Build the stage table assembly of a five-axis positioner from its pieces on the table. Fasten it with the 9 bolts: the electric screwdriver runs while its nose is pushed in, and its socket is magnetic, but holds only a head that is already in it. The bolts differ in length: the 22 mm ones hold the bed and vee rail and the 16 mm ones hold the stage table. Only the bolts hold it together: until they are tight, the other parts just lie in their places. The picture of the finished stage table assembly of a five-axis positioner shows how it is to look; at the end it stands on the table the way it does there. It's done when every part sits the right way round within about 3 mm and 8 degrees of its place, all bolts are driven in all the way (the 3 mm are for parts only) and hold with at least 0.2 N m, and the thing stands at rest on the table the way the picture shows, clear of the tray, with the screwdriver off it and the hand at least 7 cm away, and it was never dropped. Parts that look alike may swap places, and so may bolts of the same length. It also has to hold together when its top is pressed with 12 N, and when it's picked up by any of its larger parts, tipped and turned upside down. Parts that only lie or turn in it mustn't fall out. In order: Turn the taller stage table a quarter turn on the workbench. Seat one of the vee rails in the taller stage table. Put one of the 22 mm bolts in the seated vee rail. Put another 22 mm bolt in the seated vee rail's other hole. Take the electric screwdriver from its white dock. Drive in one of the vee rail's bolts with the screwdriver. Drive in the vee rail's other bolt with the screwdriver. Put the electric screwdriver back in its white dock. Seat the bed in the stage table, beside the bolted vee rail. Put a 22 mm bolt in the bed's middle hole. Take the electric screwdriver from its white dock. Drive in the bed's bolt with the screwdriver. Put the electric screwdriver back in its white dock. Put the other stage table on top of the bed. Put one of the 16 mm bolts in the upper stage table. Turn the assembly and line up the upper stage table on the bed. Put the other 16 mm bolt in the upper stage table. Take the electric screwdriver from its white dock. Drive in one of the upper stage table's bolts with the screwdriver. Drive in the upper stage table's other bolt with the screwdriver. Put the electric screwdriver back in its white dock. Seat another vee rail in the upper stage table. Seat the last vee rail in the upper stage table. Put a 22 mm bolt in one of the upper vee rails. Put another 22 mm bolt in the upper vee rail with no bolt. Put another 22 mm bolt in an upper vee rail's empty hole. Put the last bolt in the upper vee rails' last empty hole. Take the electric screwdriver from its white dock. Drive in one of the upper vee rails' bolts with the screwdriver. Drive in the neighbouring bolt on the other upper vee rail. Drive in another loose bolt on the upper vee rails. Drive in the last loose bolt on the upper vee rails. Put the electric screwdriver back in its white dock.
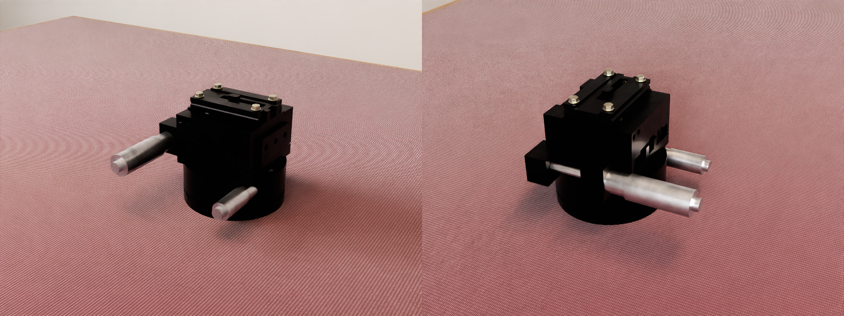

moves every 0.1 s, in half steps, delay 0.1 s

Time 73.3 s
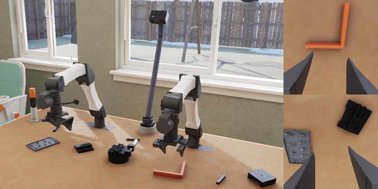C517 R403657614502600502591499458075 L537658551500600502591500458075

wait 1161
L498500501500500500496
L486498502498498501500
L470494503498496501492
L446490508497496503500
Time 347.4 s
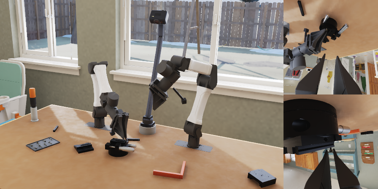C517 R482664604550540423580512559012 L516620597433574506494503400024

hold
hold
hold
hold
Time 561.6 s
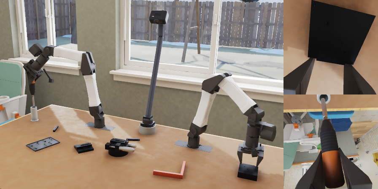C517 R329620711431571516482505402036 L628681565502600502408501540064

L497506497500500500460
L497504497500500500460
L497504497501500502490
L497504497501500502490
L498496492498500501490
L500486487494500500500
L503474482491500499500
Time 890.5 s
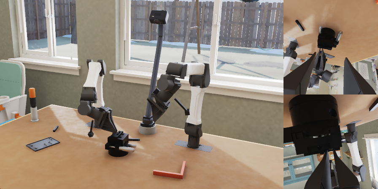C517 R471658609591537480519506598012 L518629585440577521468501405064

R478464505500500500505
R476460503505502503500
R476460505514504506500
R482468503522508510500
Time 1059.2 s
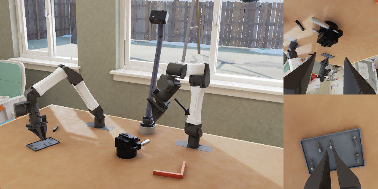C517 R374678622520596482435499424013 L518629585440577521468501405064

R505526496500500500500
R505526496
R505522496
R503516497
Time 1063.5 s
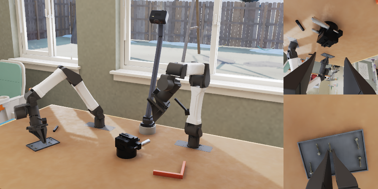C517 R375680621521596483435500424008 L518629585440577521468501405064

R497464497
R498476499499500502500
hold
hold
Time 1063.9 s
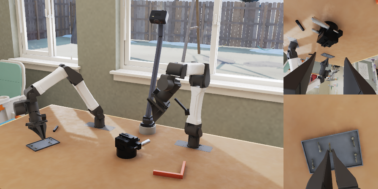C517 R374675621520596482435500424008 L518629585440577521468501405064

hold
R499492498
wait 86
R506490498501498502500
R518484499503494503500
R535476498508490506500
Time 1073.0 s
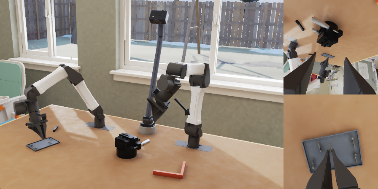C517 R375675621520596483436500423008 L518629585440577521468501405064

R554468498511484509500
R570460502516478512500
R585454505519474515500
R590456506522470518500
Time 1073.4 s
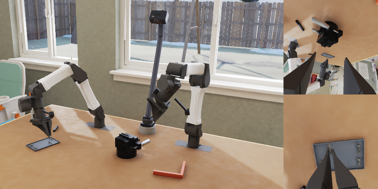C517 R384669620516598491444502417008 L518629585440577521468501405064

R584466500523468520500
R573478492522466523500
R565488486520466525500
R559490482517466528500
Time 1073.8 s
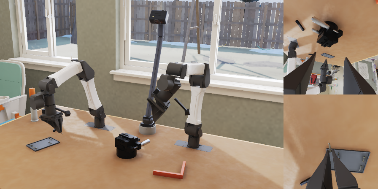C517 R398664620504600506460507409008 L518629585440577521468501405064

R558490478513466529500
R557488474511464530500
R556486472509464531500
R556482472507464531500
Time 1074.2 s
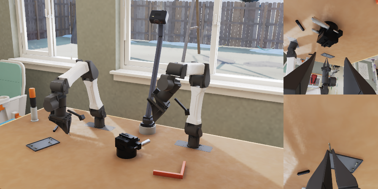C517 R408663616485598514478511403008 L518629585440577521468501405064

R558480472506466532500
R559478474504466532500
R561478475502466533500
R561476475499464532500
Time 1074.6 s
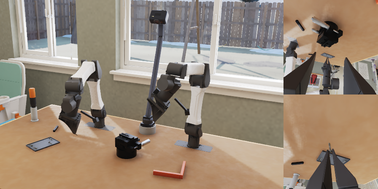C517 R417661611464593513497512401008 L518629585440577521468501405064

R563474474497464532500
R564472476495464531500
R564470478493464531500
R565470480493466531500
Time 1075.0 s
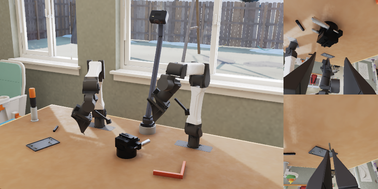C517 R428657607446584502516512402008 L518629585440577521468501405064

R569468481490466530500
R574466482488464529500
R577464485485464527500
R581464490483464528500
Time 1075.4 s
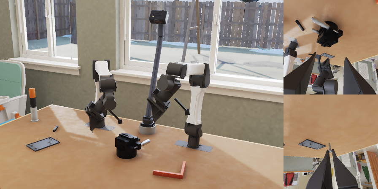C517 R440651604434573484534511407008 L518629585440577521468501405064

R584460493483464526500
R588460494480464525500
R591460495480464523500
R596468494478464523500
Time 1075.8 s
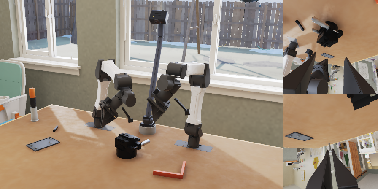C517 R455645602429560463552508415008 L518629585440577521468501405064

R606480491478464523500
R615494486479464521500
R619508487479466519500
R615516488480470517500
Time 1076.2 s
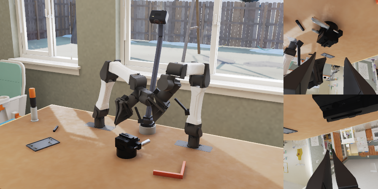C517 R473642601433545441568506427008 L518629585440577521468501405064

R605522493483474513500
R583528498486480508500
R553536503491488505500
R530538501494494502500
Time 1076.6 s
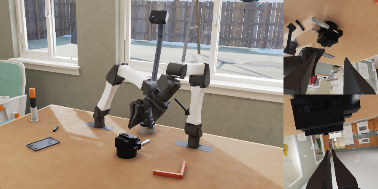C517 R489646600439534428577505437008 L518629585440577521468501405064

R511538501
R504532501
R504522501
hold
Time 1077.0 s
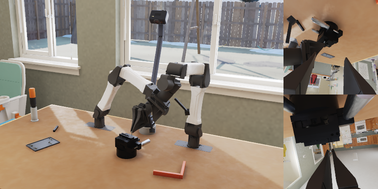C517 R491651600440533427578504438008 L518629585440577521468501405064

hold
hold
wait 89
R502508499499498502500
R501516498499498504500
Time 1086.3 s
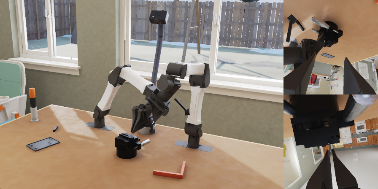C517 R491652600440533427578504438008 L518629585440577521468501405064

R501518498499498504500
hold
hold
R502504499499500502500
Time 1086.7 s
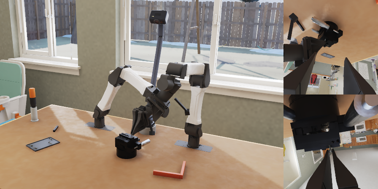C517 R491654599440532426579504438008 L518629585440577521468501405064

hold
hold
R502500499
hold
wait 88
